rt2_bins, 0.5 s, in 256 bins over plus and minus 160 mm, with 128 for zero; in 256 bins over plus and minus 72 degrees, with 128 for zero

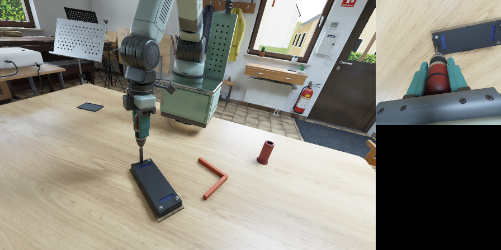R 417 -17 169, 0 -1 -100, 55 83 0, 35. Camera 804 249 458, -84 -25 -49, -35 93 12

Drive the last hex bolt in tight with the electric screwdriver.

0 144 151 130 106 143 126 188
